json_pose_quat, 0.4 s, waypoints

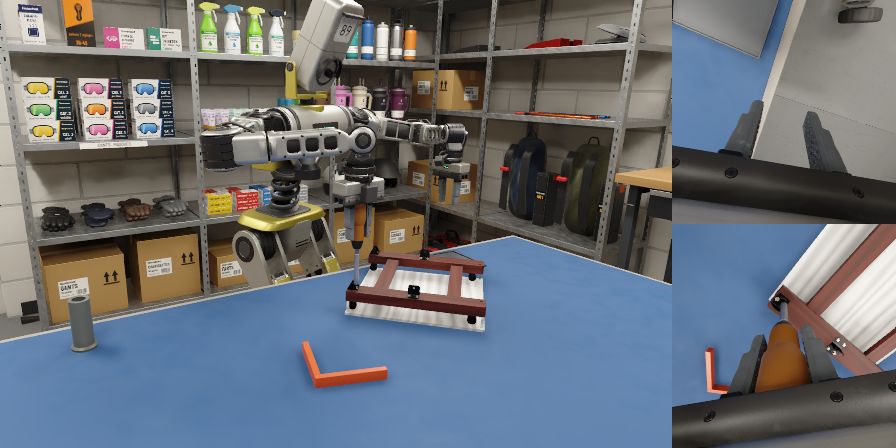R 423 -276 191, 0 1 -100, 26 97 0, 35. L 371 310 161, 0 0 -100, -97 26 0, 42. Base. Camera 1036 -1170 507, -58 77 -26, 80 60 1
{"right": {"position": [0.423, -0.276, 0.191], "rotation": [0.002, -0.130, -0.992, -0.003], "gripper": 0.035}, "left": {"position": [0.371, 0.310, 0.161], "rotation": [0.001, 0.609, -0.793, 0.002], "gripper": 0.042}, "base": [0.000, 0.000, 0.000]}

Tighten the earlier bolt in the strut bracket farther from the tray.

{"right": {"position": [0.425, -0.276, 0.185], "gripper": 0.000}, "left": {"position": [0.370, 0.310, 0.161]}}
